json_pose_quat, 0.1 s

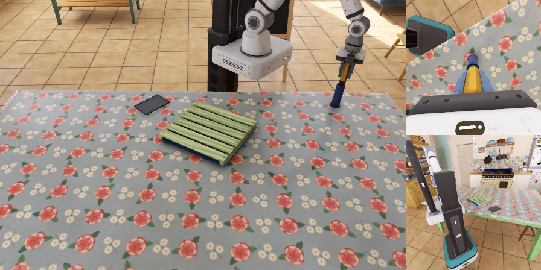R 497 78 926, 0 2 -100, 93 37 0, 29. Base. Camera 957 -1316 1672, -54 55 -64, 72 69 0
{"arm": {"position": [0.497, 0.078, 0.926], "rotation": [0.006, -0.563, -0.827, -0.006], "gripper": 0.029}, "base": [0.000, 0.000, 0.000]}

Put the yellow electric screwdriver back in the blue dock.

{"arm": {"position": [0.497, 0.075, 0.925], "rotation": [0.002, -0.564, -0.826, -0.004], "gripper": 0.009}, "base": [0.000, 0.000, 0.001]}
